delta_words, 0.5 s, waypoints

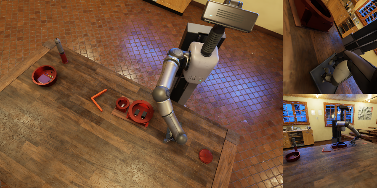R 308 1147 403, 0 100 -1, -4 1 100, 5, tips 14 26 91, 15 51 92, 5 36 62, -8 34 56. Base. Camera 1168, 9 85 52, 100 -10 0

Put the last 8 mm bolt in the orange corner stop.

R left 1 down 13 near 2 tipaway 0t500500500i501500499m500500500r500500500
